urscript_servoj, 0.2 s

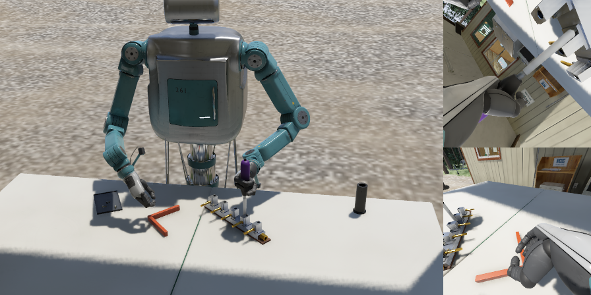R joints 17 18 -22 90 51 -63 17, 439 -86 836, -31 57 -76, 95 24 -21, 2, tips 17 34 106, 18 60 108, 7 44 74. L joints -2 35 -32 104 -88 -38 30, 488 286 941, 81 59 1, -59 80 -12, 0, tips 35 -64 103, 20 -37 68, 6 -37 67. Torso joints 379. Base. Camera 2022 437 1841, -89 -15 -43, -16 99 -2
servoj([0.2948, 0.3152, -0.3875, 1.5664, 0.8899, -1.1019, 0.3050]) # right
rq_move(249) # right
set_thumb([0.017, 0.034, 0.106]) # right
set_index([0.018, 0.060, 0.108]) # right
set_middle([0.007, 0.044, 0.074]) # right
servoj([-0.0410, 0.6061, -0.5655, 1.8140, -1.5324, -0.6611, 0.5166]) # left
rq_move(255) # left
set_thumb([0.035, -0.064, 0.103]) # left
set_index([0.020, -0.037, 0.068]) # left
set_middle([0.006, -0.037, 0.067]) # left
set_torso([0.379])
set_base([0.000, 0.000, 0.0000])

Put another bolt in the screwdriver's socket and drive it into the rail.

servoj([0.2749, 0.3277, -0.3801, 1.6263, 0.7872, -1.1619, 0.4574]) # right
rq_move(248) # right
set_thumb([0.017, 0.035, 0.106]) # right
set_index([0.018, 0.059, 0.108]) # right
set_middle([0.006, 0.044, 0.074]) # right
servoj([-0.0373, 0.6036, -0.5691, 1.8011, -1.5401, -0.6608, 0.5271]) # left
set_thumb([0.034, -0.066, 0.102]) # left
set_index([0.021, -0.045, 0.058]) # left
set_middle([0.006, -0.047, 0.057]) # left
